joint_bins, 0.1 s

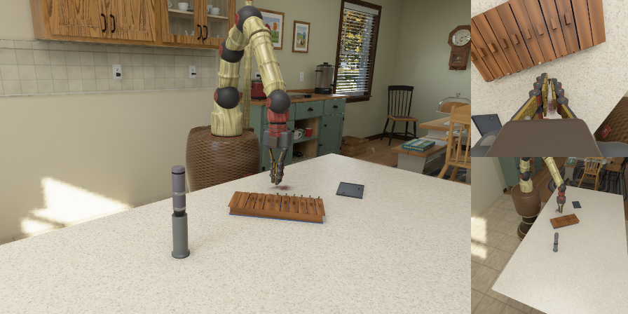R joints 21 15 35 91 2 39 46, 549 -193 78, 1 1 -100, -93 -38 -2, 6. Torso joints 154. Base. Camera 1307 -1064 474, -72 64 -27, 66 75 2

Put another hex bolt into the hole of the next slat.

135 130 128 126 128 128 111 10 128 128 128 128
